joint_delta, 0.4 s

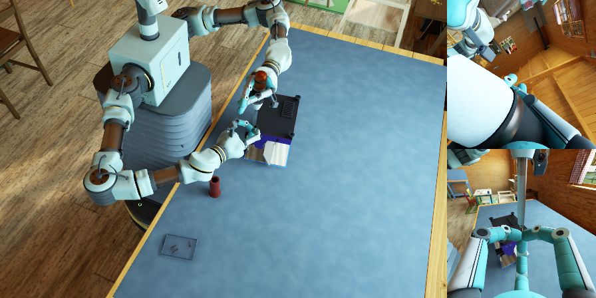R joints 86 72 -85 115 -26 32 -143, 493 -170 1109, 35 93 -12, 79 -36 -50, 0, tips 0 -8 132, 6 4 132, -7 4 132. L joints 111 10 -95 83 10 25 -2, 487 -243 1280, -6 -100 -1, 100 -6 -1, 19, tips 0 -21 139, 12 -12 155, -13 -7 155. Torso joints 317. Base. Camera 718 -947 2034, -24 57 -79, 92 40 1

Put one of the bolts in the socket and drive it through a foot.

R501494499502497492507500t500506496i492495493m509494493 L506506501529520426519513t503477479i501512498m501514497 B500500500
